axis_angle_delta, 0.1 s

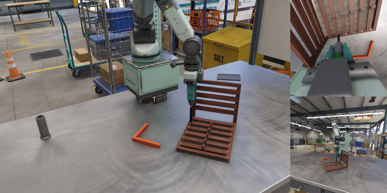R 381 -7 164, 1 1 -100, 62 -78 0, 30. Camera 1164 -625 656, -80 40 -44, 47 88 -6

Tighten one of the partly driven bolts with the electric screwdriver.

position: 0.0 0.0 -0.2; gripper: 0.0
